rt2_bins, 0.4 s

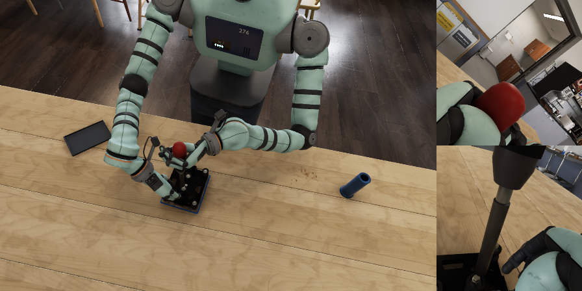R 588 -12 837, -35 27 -90, 61 79 0, 14, tips 12 21 105, 13 58 105, 5 37 61. L 577 -40 1025, 21 -97 11, -97 -20 11, 0, tips 13 -48 96, 16 -30 99, 4 -31 98. Base. Camera 846 158 1554, -53 -12 -84, -32 94 7

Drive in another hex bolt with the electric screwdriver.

0 125 129 123 128 128 128 210 128 128 128 128 128 128 128 128 128 128 128 128 128 128 128 255 128 128 128 128 128 128 128 128 128 128 128 128
